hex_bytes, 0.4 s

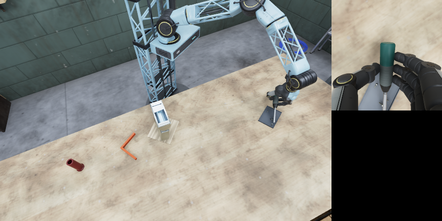R 640 899 663, 9 95 31, 96 0 -28, 25, tips 0 -26 175, 30 23 178, 0 23 177, -30 23 178. Base. Camera 970, -8 82 56, 100 10 0

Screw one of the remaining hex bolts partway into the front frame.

7878257EF8037E981EEDF800800800800800800800800800800800800800800800
